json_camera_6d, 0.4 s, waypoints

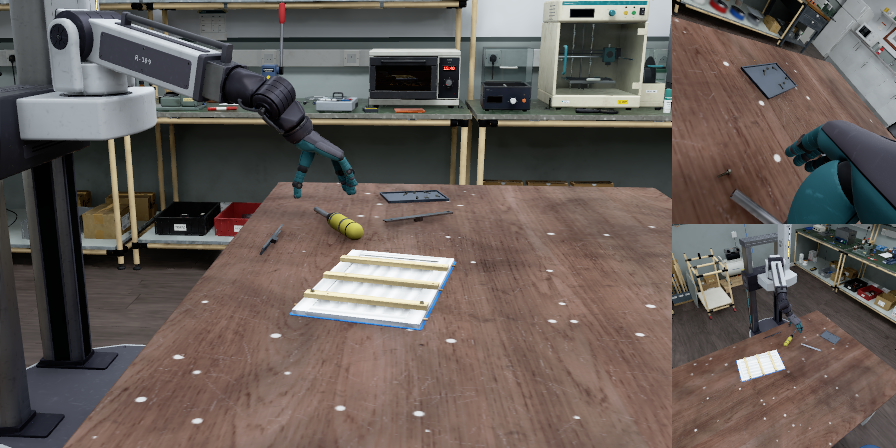R -27 -73 1579, 0 97 26, 92 -10 39, 93, tips 17 -10 122, 21 103 119, 4 104 123, -12 104 120, -28 101 99. Base. Camera 1165, 0 -97 -26
{"arm": {"position": [-0.027, -0.073, 1.579], "rotation": [-0.400, -0.235, 0.886, 0.917, -0.104, 0.386], "gripper": 0.093, "thumb": [0.017, -0.010, 0.122], "index": [0.021, 0.103, 0.119], "middle": [0.004, 0.104, 0.123], "ring": [-0.012, 0.104, 0.120], "little": [-0.028, 0.101, 0.099]}, "base": [0.000, 0.000, 0.000]}

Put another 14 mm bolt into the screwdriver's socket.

{"arm": {"position": [-0.015, -0.066, 1.552], "rotation": [-0.400, -0.235, 0.886, 0.917, -0.104, 0.386], "gripper": 0.070, "thumb": [0.015, 0.005, 0.121], "index": [0.021, 0.088, 0.123], "middle": [0.004, 0.087, 0.123], "ring": [-0.012, 0.089, 0.120], "little": [-0.028, 0.090, 0.105]}, "base": [0.000, 0.000, 0.000]}
